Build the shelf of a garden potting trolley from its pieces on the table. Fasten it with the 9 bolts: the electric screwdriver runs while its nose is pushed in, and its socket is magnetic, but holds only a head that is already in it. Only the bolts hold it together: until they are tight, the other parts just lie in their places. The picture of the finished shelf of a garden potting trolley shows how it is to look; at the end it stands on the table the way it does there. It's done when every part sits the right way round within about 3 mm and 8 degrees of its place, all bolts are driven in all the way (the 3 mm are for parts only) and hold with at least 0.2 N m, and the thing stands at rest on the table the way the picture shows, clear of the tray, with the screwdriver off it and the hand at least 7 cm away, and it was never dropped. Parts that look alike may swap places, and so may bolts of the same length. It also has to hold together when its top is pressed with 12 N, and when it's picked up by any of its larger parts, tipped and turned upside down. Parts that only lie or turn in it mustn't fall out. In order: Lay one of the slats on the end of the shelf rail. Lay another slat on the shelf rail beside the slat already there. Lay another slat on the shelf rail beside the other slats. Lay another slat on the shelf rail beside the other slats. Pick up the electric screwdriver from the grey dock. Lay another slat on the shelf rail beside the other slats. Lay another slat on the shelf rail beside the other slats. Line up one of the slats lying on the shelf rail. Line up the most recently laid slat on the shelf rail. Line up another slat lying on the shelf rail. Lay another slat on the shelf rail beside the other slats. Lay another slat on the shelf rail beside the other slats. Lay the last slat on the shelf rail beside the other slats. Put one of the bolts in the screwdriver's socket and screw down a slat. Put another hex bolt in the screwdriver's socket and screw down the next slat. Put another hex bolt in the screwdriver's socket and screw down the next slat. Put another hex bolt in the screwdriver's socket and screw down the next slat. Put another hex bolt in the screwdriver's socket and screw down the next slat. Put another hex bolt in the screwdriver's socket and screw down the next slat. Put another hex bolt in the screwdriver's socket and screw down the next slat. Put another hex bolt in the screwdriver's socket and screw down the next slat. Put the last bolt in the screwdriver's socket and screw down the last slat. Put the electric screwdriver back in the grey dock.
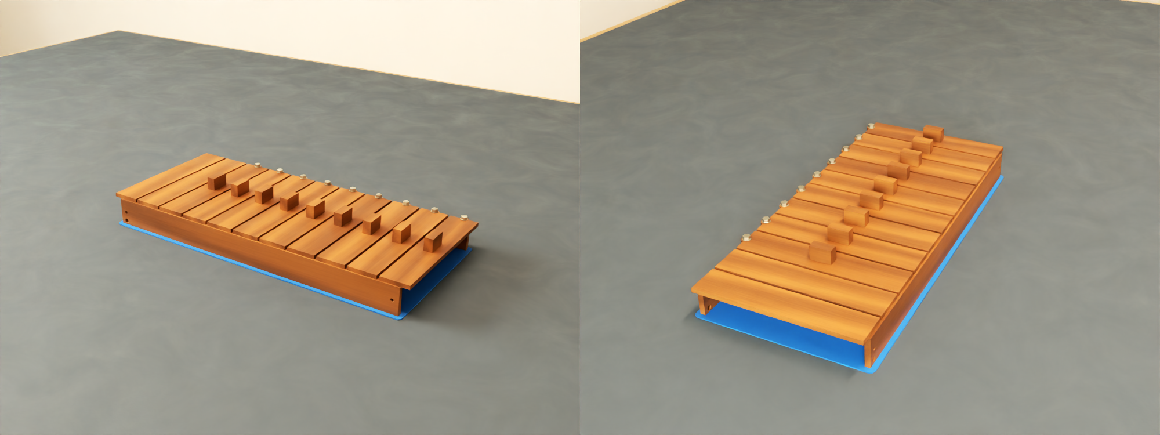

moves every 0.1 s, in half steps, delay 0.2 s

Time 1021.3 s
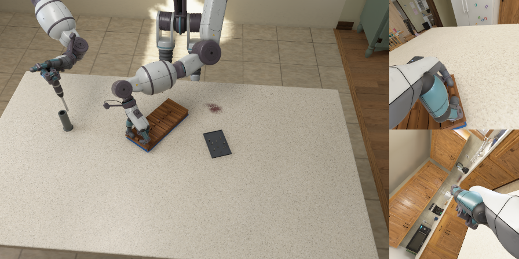C550 R357751520532500405405500468000t571623596i533557570m507545570e310698658 L432833511488598482418501557021t525471633i526416635m509444585e513775599

L502480502t500497500m500501505
L503470506t500498500
L505468508
L505472510
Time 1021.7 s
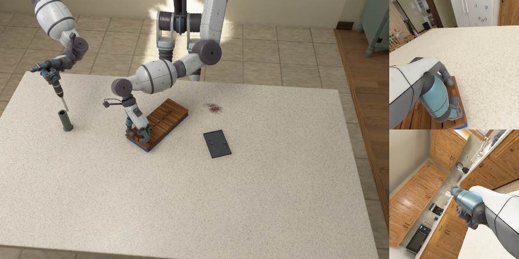C550 R356751520532500405405500468000t571623596i533557570m507545570e310698658 L432830511488598482418501557018t524468633i526415635m509445592e513775599

L504482506
hold
hold
hold
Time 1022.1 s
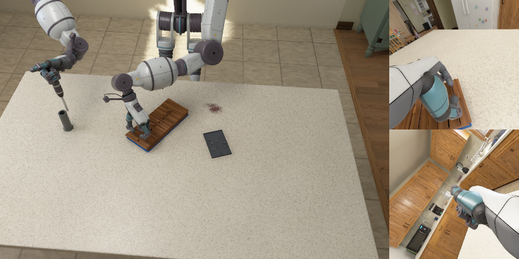C550 R357751521532500405405500468000t571623596i533557570m507545570e310698658 L433824513488598481418501557017t524468633i526415635m509445593e515775599

hold
hold
hold
L500500502
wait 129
L500496500
L500490500t500501500e505494492
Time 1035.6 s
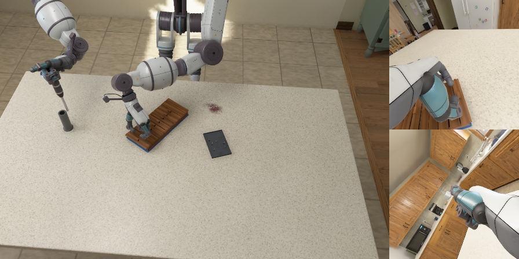C550 R357751520532500405405500468000t571623596i533557570m507545570e310698658 L433824513488598482418501557017t524468633i526415635m509445593e515775599

L502470500t500497500i500504500
L504448498502498500500t500494500i501507500
L518426496502494500500t500490500i501510500
L536418495504486500500i501505500e512480477
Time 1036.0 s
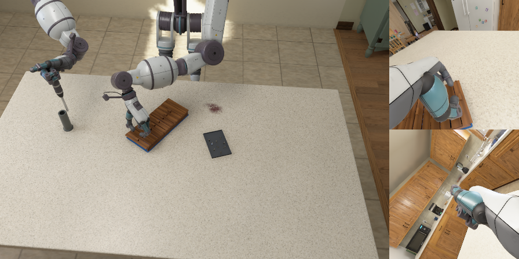C550 R356752520532500405405500468000t571623596i533557570m507545570e310698658 L434820513488598482418501557015t524467633i526417635m509445593e516774597

L540434495506484499500t499500500i500500499
L530460493504490500500t500504499i500501499m500500499
L522480496502494498500t500502499i500504499m500501496
L514480497502494498500t501498498i501506498e492506505
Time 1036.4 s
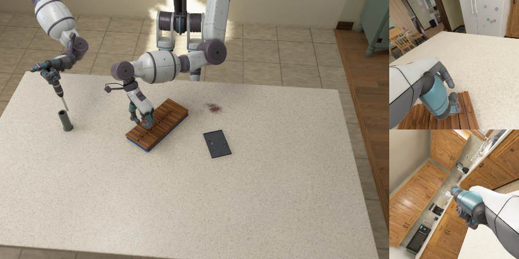C550 R357751520532500405405500468000t571623596i533557570m507545570e310698658 L440805512489598483413499550005t524460633i527423635m509445593e518771593

L508474495500496500500t501496499i501505499m500500496e444544555
L520482498502494500500t501496499i501504499m500500496e423562587
L528492504504492498500t500497500m500500496
L544486496502490496500t500497500m500500496e473518534
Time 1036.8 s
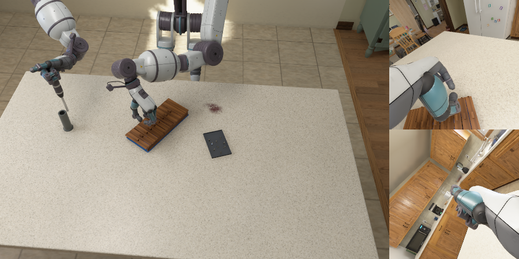C550 R357752520532500405405500468000t571623596i533557570m507545570e310698658 L443800511489598485412498547001t525459632i528429633m509446588e514775597

L569482486502484496500t499500502i499495503m500500507e462524545
L587490487504480498500m500499508e462524547
L597496488504480498500i499496502m500499507e477518534
L599498486504480496500e488512523
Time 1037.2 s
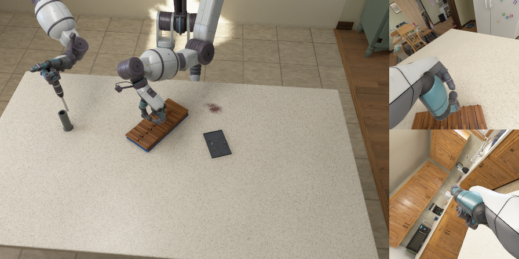C550 R357752520532500405405500468000t571623596i533557570m507545570e310698658 L455797509492599487408497538000t525457632i527428635m509446588e505781609

L599502488506480496500e491506513
L601506485506478496500e501504506
L601510481504478498500
L595522484504480498500e520502494
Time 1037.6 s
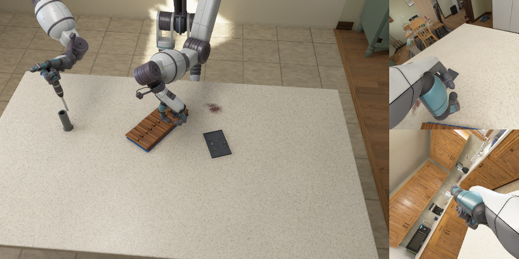C550 R356751521532500405405500468000t571623596i533557570m507545570e310698658 L477797507494599490403497524001t524457633i527426636m509445592e501784614

L591530484506480497500
L587542487506480498500
L583552489504480498500e543504488
L580560491504480498500e555504487
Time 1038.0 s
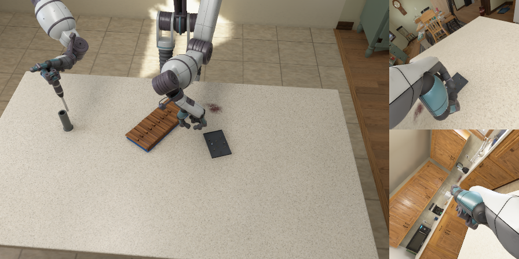C550 R357751520532500405405500468000t571623596i533557570m507545570e310698658 L498802503496600494400497508001t524457633i527426636m509445592e505784613

L579562489506480497500e561498483
L577560487506482498500e559494481
L575560490504482500500
L562556493504484500500
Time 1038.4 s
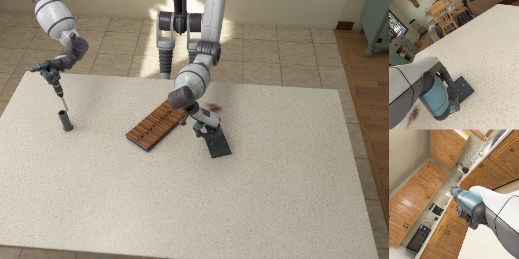C550 R357751520532500405405500468000t571623596i533557570m507545570e310698658 L515816501499600498400499493001t524457633i527426636m509445592e516784610

L544550494502488500500
L526544494
L514542497500498500500
L504532500
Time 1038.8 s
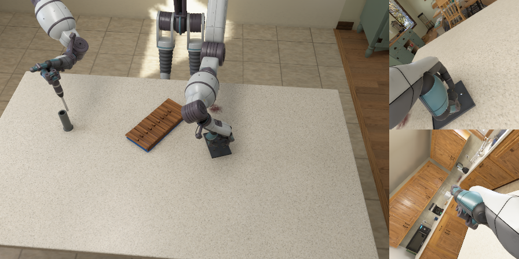C550 R357751520532500405405500468000t571623596i533557570m507545570e310698658 L527828499499600500402499483001t524457633i527426636m509445592e522783607

L500522500
L500512500
hold
hold
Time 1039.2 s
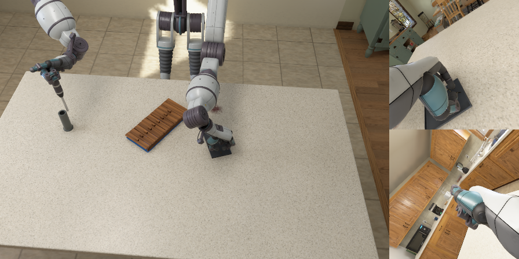C550 R357751520532500405405500468000t571623596i533557570m507545570e310698658 L528834499499600500402499482001t524457633i527426636m509445592e521783607

L500500502
hold
hold
hold
hold
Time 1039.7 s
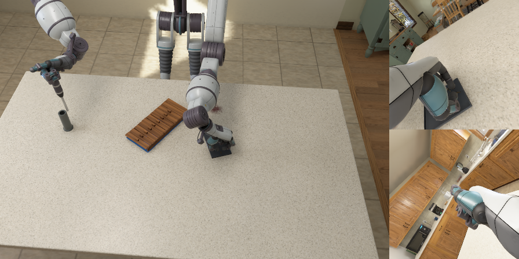C550 R357751520532500405405500468000t571623596i533557570m507545570e310698658 L528834499499600500402499482001t524457633i527426636m509445592e522784608

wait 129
L502504498500508500500e512502501
L504508496500514498500
L506514496500520500500
L504518496500522500500
L502516498500514500500
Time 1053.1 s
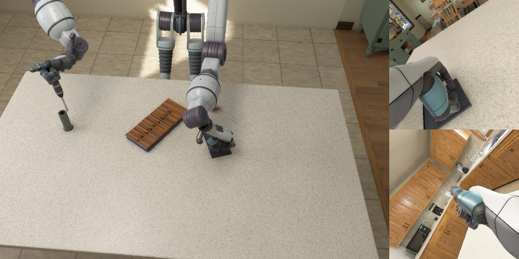C550 R356751520532500405405500468000t571623596i533557570m507545570e310698658 L528835499500600500401500487001t524457633i527426636m509445592e524784608

L500510500
L500508500
L502510500
hold
